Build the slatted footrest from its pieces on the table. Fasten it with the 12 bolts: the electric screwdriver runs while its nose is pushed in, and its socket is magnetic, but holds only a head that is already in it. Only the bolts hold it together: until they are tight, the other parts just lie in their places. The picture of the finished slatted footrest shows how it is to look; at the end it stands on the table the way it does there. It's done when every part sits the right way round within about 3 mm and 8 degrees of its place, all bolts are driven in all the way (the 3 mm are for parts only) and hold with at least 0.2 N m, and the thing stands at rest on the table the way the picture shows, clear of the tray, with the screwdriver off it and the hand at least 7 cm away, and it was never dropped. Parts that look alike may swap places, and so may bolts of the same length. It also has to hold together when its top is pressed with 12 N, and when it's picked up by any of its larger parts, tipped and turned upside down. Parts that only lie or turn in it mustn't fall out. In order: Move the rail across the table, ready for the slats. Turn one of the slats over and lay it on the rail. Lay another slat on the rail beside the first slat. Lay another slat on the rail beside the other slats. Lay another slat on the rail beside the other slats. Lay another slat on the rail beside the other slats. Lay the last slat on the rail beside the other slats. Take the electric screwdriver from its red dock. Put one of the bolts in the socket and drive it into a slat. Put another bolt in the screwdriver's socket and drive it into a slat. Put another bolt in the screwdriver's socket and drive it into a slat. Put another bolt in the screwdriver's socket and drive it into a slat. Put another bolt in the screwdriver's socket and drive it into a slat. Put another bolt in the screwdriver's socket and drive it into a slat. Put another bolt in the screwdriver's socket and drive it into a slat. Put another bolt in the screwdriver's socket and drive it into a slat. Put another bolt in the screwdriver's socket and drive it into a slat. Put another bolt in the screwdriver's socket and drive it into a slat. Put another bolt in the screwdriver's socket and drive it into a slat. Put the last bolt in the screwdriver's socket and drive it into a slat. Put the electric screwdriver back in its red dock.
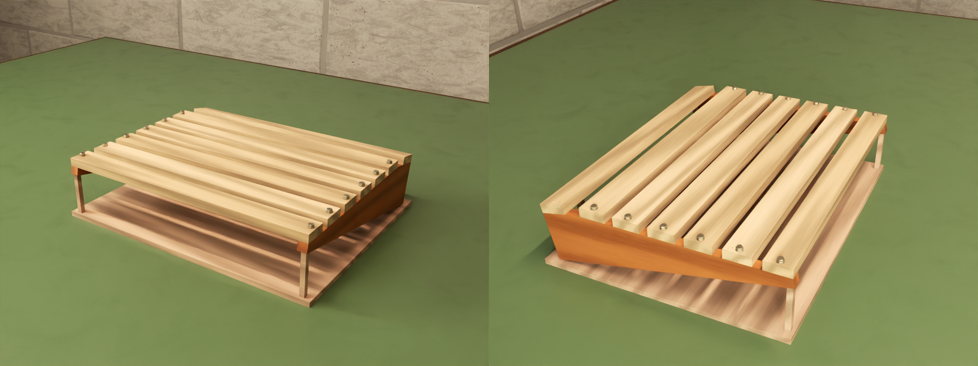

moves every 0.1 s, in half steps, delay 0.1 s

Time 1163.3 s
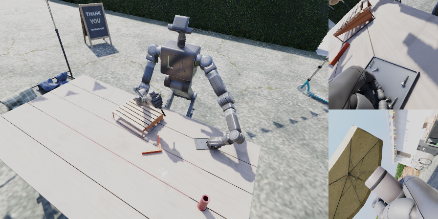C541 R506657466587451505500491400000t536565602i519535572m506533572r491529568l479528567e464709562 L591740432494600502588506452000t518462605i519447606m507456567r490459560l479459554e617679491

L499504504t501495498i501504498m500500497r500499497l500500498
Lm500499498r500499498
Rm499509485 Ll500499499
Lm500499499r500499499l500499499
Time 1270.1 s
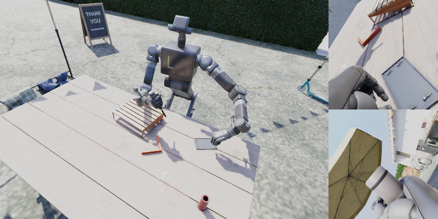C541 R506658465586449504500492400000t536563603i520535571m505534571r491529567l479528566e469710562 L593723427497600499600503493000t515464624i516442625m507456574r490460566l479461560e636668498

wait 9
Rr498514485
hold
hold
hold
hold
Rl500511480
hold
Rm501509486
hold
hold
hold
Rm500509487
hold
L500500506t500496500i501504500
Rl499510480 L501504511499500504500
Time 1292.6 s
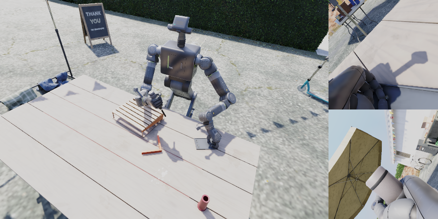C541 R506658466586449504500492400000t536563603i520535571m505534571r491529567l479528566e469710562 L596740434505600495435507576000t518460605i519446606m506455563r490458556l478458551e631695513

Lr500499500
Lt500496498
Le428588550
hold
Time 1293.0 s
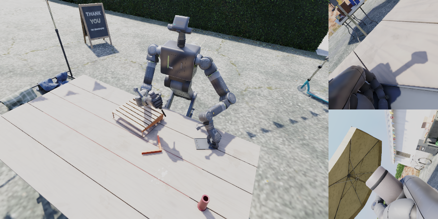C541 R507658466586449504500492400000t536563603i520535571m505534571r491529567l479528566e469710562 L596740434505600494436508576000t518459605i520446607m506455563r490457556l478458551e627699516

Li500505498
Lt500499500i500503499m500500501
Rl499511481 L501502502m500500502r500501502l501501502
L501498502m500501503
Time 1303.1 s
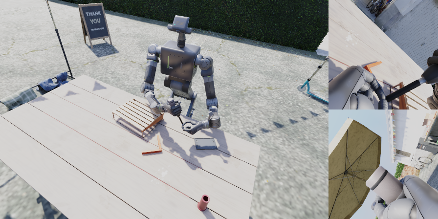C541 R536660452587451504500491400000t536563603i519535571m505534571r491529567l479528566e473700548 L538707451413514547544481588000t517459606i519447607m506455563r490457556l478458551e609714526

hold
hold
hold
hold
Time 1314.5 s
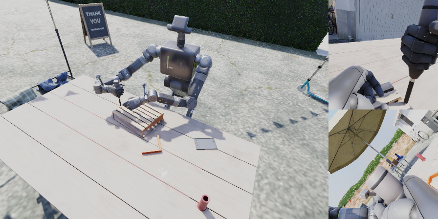C541 R437677516593491534533489406000t536563603i520535571m506534571r491529567l479528566e422692588 L438707499442570542572519566005t517467607i518438607m507456574r490460566l479460559e558703510

R502502499
hold
R502502500
R502502500
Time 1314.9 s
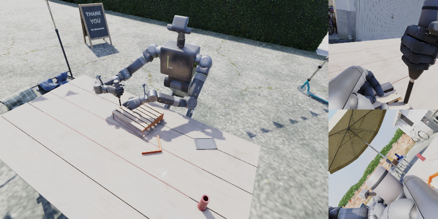C541 R437677516593491534533490406000t536563603i519535571m506534571r491529567l479528566e422692588 L437707499442570542572519566005t517467607i518438607m507456574r490460566l479460559e558703510

hold
hold
hold
hold
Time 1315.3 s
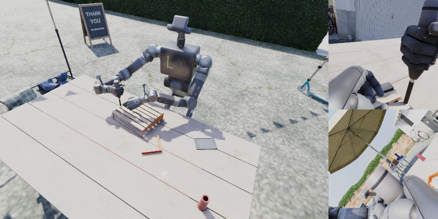C541 R437677516593491534533489406000t536563603i519535571m506534571r491529567l479528566e422692588 L437707499442570542572519566005t517467607i518438607m507456574r490460566l479460559e558703510

Re545540468
R502502500
R504506499
R504502501l499510481 L502496500
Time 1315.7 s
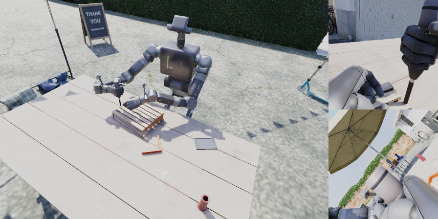C541 R437677515594490534533490406000t536563603i519535571m506534571r491529567l479528566e427697584 L438707499442570543572519566005t517467607i518438607m507456574r490460566l479460559e558703510

hold
R503504503
R504504501
hold
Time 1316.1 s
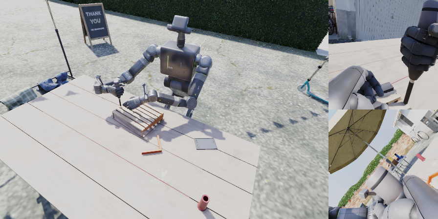C541 R437678516594491534533489406000t536563603i519535571m506534571r491529567l479528566e427697584 L437707499442570542572519566005t517467607i518438607m507456574r490460566l479460559e558703510

R502504500
R502504500
hold
R502504499
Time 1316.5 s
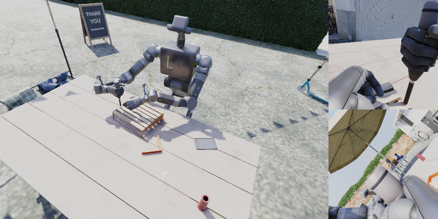C541 R437678516594491534533489406000t536563603i519535571m506534571r491529567l479528566e427697584 L437707499442570542572519566005t517467607i518438607m507456574r490460566l479460559e558703510

Rl500511481
R504506501i502510484
hold
hold
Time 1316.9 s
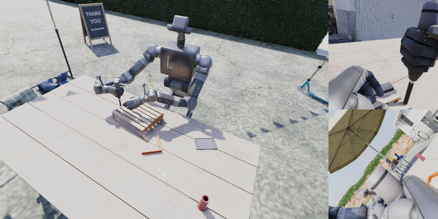C541 R437678516594491534533489406000t536563603i520535571m506534571r491529567l479528566e428697584 L437707500442570542572519566005t517467607i518438607m507456574r490460566l479460559e558703510

Rr499514485
R502504499
hold
hold
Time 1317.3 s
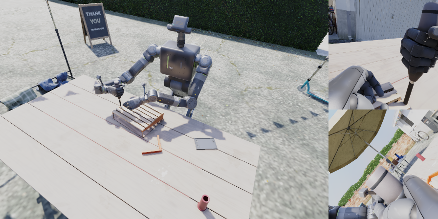C541 R437678516594491534533489406000t536563603i520535571m506534571r492529567l479528566e427697584 L437707500442570542572519566005t517467607i518438607m507456574r490460566l479460559e558703510

R502506500
hold
hold
hold
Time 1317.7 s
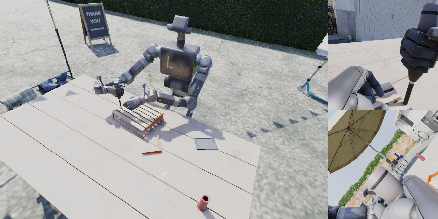C541 R437679516594491534533489406000t536563603i520535571m506534571r492529567l479528566e428697584 L438707500442570542572519566005t517467607i518438607m507456574r490460566l479460559e558703510

hold
Rm499509487
R502506499
Rr498513485
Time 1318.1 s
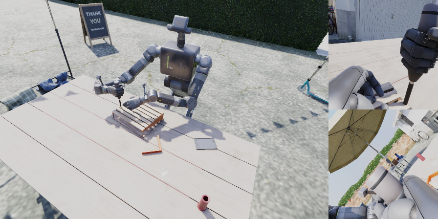C541 R437679516594491534533489406000t536563603i520535571m505534571r492529567l479528566e428697584 L437707500442570542572519566005t517467607i518438607m507456574r490460566l479460559e558703510

hold
hold
hold
Rl499510481
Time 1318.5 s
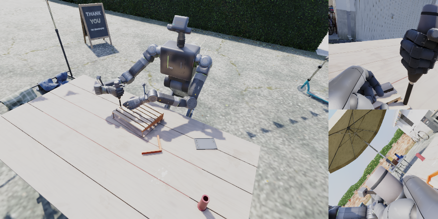C541 R437679516594491534533489406000t536563603i520535571m505534571r491529567l479528566e428697584 L438707500442570542572519566005t517467607i518438607m507456574r490460566l479460559e558703510

hold
R502506499
hold
Rm500510487
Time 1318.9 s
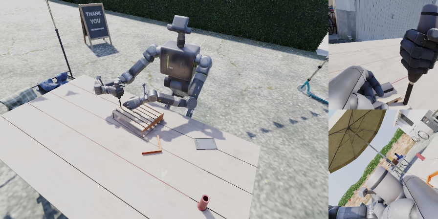C541 R437679516594492534533489406000t536563603i520535571m506534571r491529567l479528566e428697584 L438707500442570542572519566005t517467607i518438607m507456574r490460566l479460559e558703510

hold
Rr498513484
Rl499511481
Ri501511485
hold
R502504500500500498500
hold
hold
hold
Rl500511481
hold
hold
hold
Rm499510488
hold
hold
Ri502510485
hold
hold
hold
hold
Rm500509487l499511481
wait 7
Rr498514485
Li500500502
Lt501506507i499493509
Lt500520516i497478517
Lt501532517i497464514
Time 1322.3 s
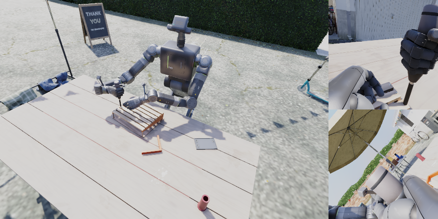C541 R437679516594492534533489406000t536563603i520535571m505534571r491529567l479528566e428697584 L438707500442570542572519566006t517468608i518437611m507456574r490460566l479460559e558703510

Lt498536510i499466506
Lt499527502i501481500
Lt498514498i501491498
Lt498506498i500497499
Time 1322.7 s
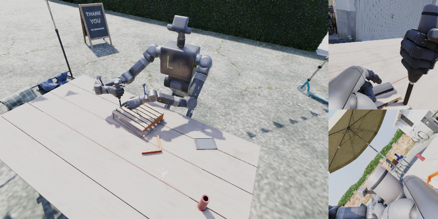C541 R437679516594492534533489406000t536563603i520535571m505534571r491529567l479528566e428697584 L438707500442570542572519566067t517509624i515397624m507456574r490460566l479460559e558703510

hold
Lt499501500
hold
Rr499513484
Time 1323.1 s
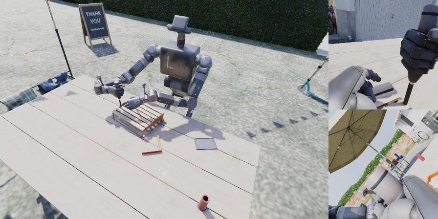C541 R437679516594492534533489406000t536563603i520535571m505534571r491529567l479528566e428697584 L438707500442570542572519566072t515513623i515395623m507456574r490460566l479460559e558703510

hold
hold
Ri501510484
Lt500498501i500509502
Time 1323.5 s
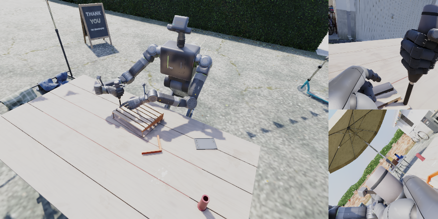C541 R437679516594492534533489406000t536563603i520535571m505534571r491529567l479528566e428697584 L438707500442570542572519566071t515512623i515395623m507456574r490460566l479460559e558703510

R502500499 L512494495t500492501i500515502
R501496496503500497500 L525486490t500489501i500517501
R495490486510500494500 L544476480t500488500i500513500
R490488473519500490500 L562470474t500488500i500512500
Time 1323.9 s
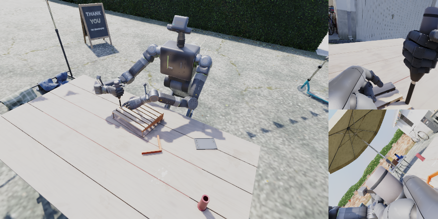C541 R437678515594490534533491406000t536563603i519535571m505534571r491529567l479528566e427697583 L442705498442570542572520566052t515501624i515413625m507456574r490460566l479460559e561703508

R485490459528500486500 L581468465496502499500t500487500i500513500e568488459
R481494452533500484500 L595470460495506497500t500486500i500512500
R482496450537500483500 L605480458491508494500t500488500i500512500
R482500450537500483500r498513485 L607496461489512493500t500489500i500511500
